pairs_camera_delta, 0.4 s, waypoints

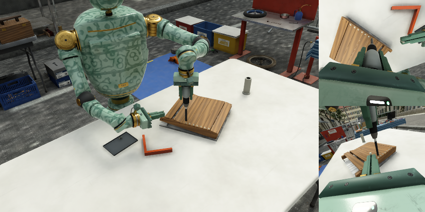R 11 39 1266, 91 -18 36, 40 50 -76, 2. L 126 -43 1243, 6 82 57, -99 -2 13, 36. Base. Camera 893, -6 -82 -57

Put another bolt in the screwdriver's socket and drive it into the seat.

R: position x=+0 y=+0 z=+0 grip=-2 | L: position x=-41 y=-37 z=-36 rotation rx=-0.1 ry=+0.3 rz=-0.2 grip=-10
